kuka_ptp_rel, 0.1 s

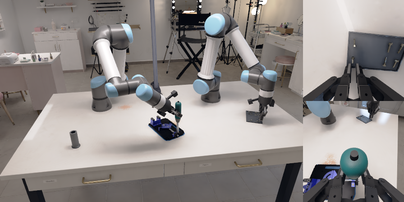R joints 17 25 97 112 42 -103, 525 45 161, -33 67 -66, 90 43 -1, 35. L joints -44 8 132 140 90 25, 446 610 42, 0 0 -100, -94 35 0, 10. Camera 1625 -211 785, -89 9 -44, 12 99 -3

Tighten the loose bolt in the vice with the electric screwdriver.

R: PTP_REL {A1 0.01, A2 0.08, A3 0.04, A4 0.13, A5 0.00, A6 0.01}
R: GRIP(25.0)
